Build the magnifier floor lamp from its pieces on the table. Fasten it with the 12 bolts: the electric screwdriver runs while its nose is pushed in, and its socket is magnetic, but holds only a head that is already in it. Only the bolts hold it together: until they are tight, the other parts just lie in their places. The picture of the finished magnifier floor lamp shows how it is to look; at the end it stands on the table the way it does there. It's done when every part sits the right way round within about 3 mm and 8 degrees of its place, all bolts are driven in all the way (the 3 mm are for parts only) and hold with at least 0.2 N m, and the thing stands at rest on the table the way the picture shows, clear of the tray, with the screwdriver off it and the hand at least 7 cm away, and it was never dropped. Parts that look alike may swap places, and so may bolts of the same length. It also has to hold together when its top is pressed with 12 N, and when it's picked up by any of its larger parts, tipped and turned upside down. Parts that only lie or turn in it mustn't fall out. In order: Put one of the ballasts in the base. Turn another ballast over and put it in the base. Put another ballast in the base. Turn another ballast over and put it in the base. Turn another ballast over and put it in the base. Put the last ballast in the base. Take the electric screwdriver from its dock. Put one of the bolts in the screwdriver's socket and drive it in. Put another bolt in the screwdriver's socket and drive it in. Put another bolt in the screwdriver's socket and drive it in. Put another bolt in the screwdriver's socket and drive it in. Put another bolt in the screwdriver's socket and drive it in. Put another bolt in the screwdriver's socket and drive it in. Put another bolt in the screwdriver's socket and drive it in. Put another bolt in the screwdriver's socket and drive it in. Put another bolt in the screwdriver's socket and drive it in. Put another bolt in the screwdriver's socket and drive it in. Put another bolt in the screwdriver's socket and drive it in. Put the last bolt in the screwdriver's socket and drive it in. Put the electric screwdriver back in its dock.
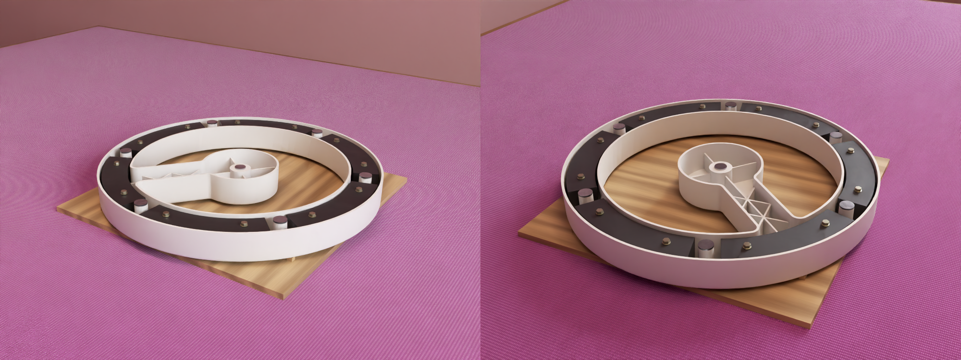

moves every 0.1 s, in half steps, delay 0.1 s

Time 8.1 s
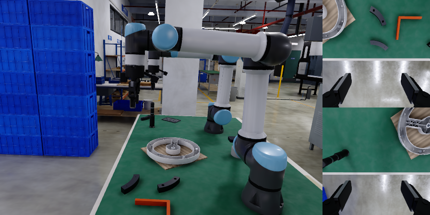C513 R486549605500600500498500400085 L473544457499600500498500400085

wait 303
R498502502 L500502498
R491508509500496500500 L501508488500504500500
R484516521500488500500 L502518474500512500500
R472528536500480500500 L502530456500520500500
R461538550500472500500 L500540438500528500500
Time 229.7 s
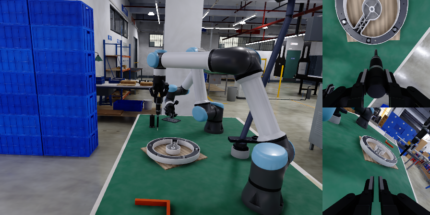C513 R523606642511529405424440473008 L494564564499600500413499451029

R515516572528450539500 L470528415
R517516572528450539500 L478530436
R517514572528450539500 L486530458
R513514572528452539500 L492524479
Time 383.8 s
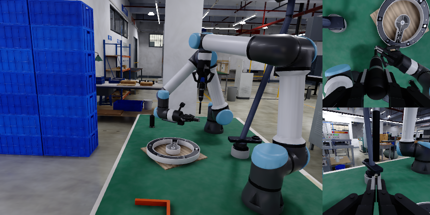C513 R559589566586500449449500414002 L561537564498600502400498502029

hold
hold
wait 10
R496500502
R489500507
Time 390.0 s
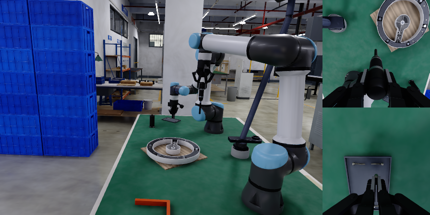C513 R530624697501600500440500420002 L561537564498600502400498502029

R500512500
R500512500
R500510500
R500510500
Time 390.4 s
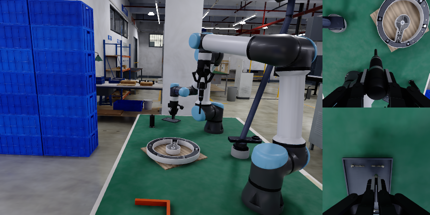C513 R530626697501600500440500420002 L561537564498600502400498502029

R500508500
R500506500
R500506500
R502506500
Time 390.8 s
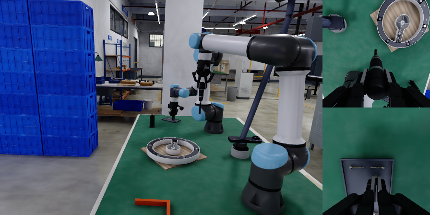C513 R530628697501600500440500420002 L561537564498600502400498502029

hold
R500500500
hold
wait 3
R500500500500500500503
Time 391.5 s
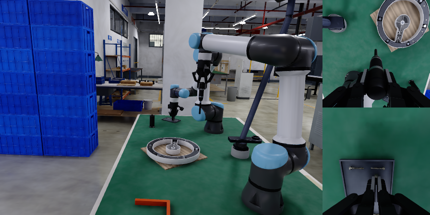C513 R530628697501600500440500420002 L561537564498600502400498502029

hold
hold
R500498500
R500496500
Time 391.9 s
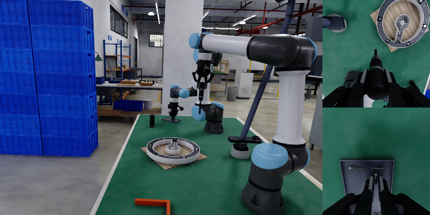C513 R530628697501600500440500420008 L561537564498600502400498502029

R500486500
R500478500
R500478500
R500484500
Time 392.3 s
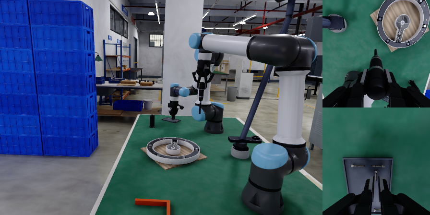C513 R530624697500600500440501420008 L561537564498600502400498502029

R500490502
hold
R500500500
hold
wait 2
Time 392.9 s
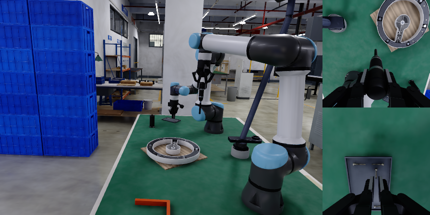C513 R530623697501600500440500420008 L561537564498600502400498502029

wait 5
R498498500
R496492502
R491488505
R489490507500500502500
R489498507
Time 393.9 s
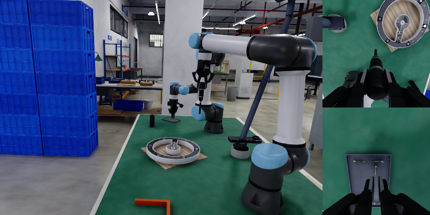C513 R529621698500600500440500420008 L561537564498600502400498502029

R491506505
R496512504
R500508502502500500500
R500504502
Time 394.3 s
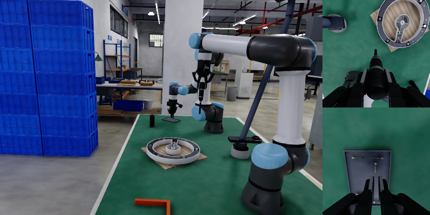C513 R528623699500600500440500420008 L561537564498600502400498502029

hold
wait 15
R502502498
R504504496
R504506496
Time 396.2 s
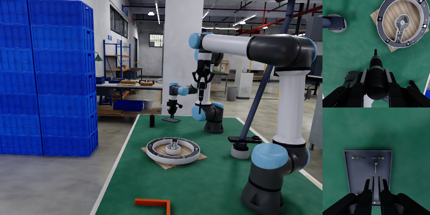C513 R528623699500600501440501420008 L561537564498600502400498502029

R504508496
R506510497
R506510497
R506508497
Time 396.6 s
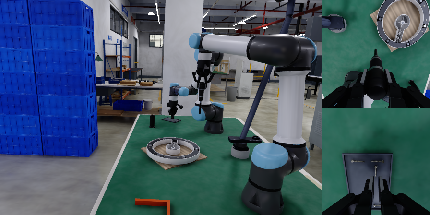C513 R529625698500600501440501420008 L561537564498600502400498502029

R506508497
R504510498
R502510498
R502510498
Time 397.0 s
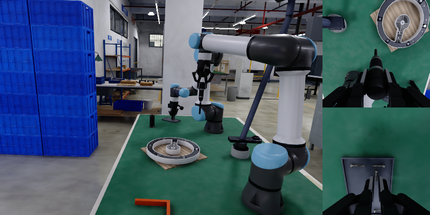C513 R530627697500600501440501420008 L561537564498600502400498502029

R502508500
R500506500
R500504500
hold
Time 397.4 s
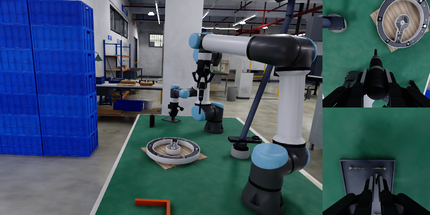C513 R530629697500600501440501420008 L561537564498600502400498502029

hold
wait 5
R500500500500500502492
hold
hold
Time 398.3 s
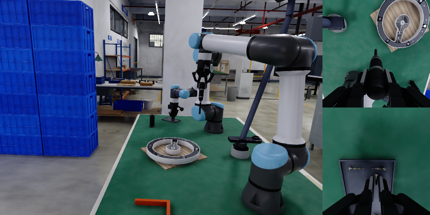C513 R530629697499600501440500420002 L561537564498600502400498502029

hold
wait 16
R500496500
R500488502498500498500
R498478500494500495500
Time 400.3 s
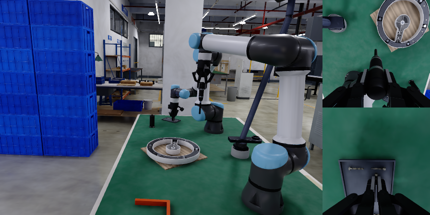C513 R530628697499600501440500420002 L561537564498600502400498502029

R496466496489504493500
R496456483479510488500
R494452459468514481500 L498498502
R490456435460516476500 L493500507500504500500
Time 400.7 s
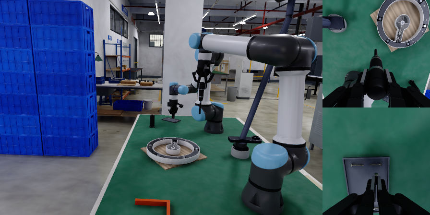C513 R529620695506599489436495423002 L561537565498600502400498502029

R484464414456518474500 L480502518500510500500
R482472398452520473500 L465506533500518500500
R482480392452520473500 L445510549500528500500
R480482390452520473500 L432514560500534500500
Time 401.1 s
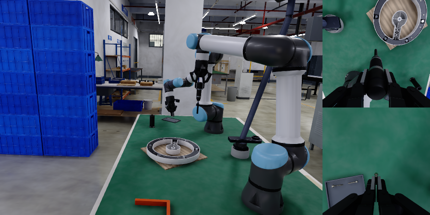C513 R526613675520589459425487436002 L555538570499600502401498512029

R479480385450520473500 L421512567500538500500
R477478385450520473500 L413510570502540500500
R478478389452520473500 L413512570502538500500
R478478389453520471500 L413514570502538500500
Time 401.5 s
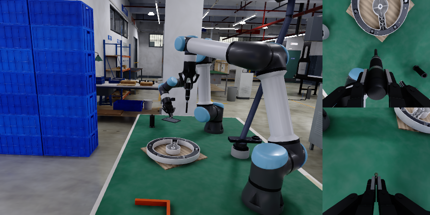C513 R522609651527565429414484452002 L538541584499600502408498540029

R478476389452522473500 L417516568500536500500
R476474391452522473500 L421518567500532500500
R474478397452522473500 L428520561502524500500
R473482403454520474500 L439524552502516500500
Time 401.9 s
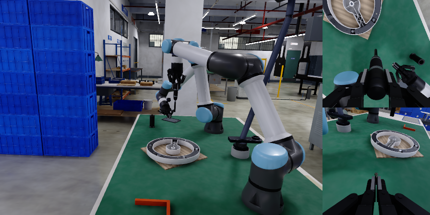C513 R517603628526533409405489469002 L520545599500600502421499562029

R476482411458520476500 L456530538
R481484430466516481500 L476530522
R486490454477512488500 L489522507
R490494475487508493500 L498512502
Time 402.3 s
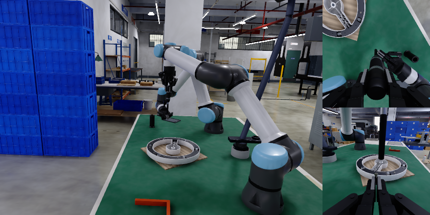C513 R512600610518504402402498482002 L512551606500600502424498566029

hold
hold
R500500500
hold
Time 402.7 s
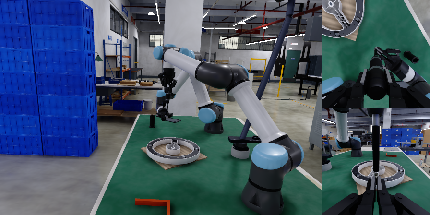C513 R511599608515500401401500485002 L512552606500600503424498565029

hold
hold
hold
hold
hold
hold
hold
hold
hold
hold
hold
hold
hold
L500500500
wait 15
R500500500500500500507
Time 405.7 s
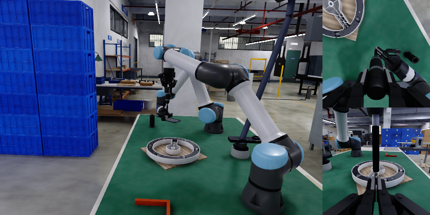C513 R511599608515500401401500485002 L512552606500600503424498565029

hold
L500502498
L500506498
L500508498
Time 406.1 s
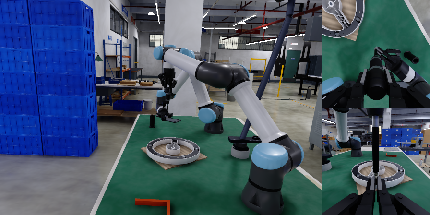C513 R511599608515500401401500485002 L512553606500600502424498565029

L500510498
L500510498
L500512500
L500512500
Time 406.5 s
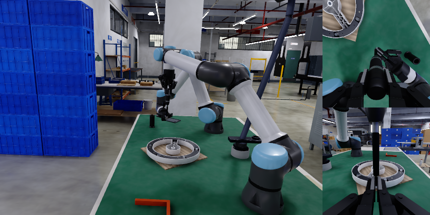C513 R511599608515500401401500485003 L512554606499600503424498565029

L500512500
hold
L500506500
L500504500
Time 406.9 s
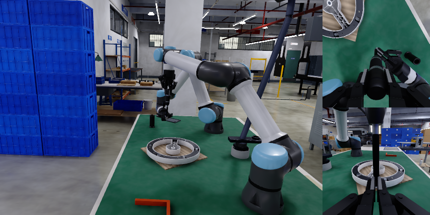C513 R511600608515500401401500485003 L512555606499600503424498565029

L500498500
L500496500
R500498500
L500498500
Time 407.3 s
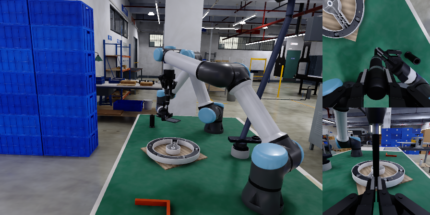C513 R511599608515500401401500485002 L512555606500600503424498565029

hold
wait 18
R500500500500500500503
hold
R500500504
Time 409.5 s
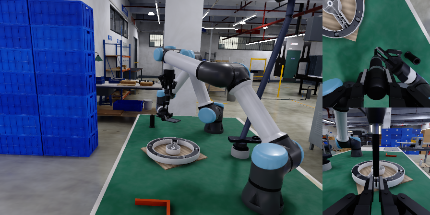C513 R511599608515500401401500485008 L512555606500600503424498565029

R499500512500498502500 L500496498
R499498526501492508500 L503496488
R502494546504484517500 L507496471
R504492565505474527500 L511496451
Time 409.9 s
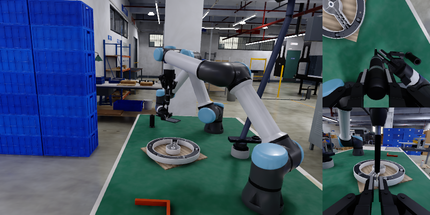C513 R511599614521503402402494479008 L513555603500600502424498565029

R508494579508464537500 L517498429
R512496588510458543500 L523504412
R509500593510454547500 L528508400
R507504593510452547500 L530510394
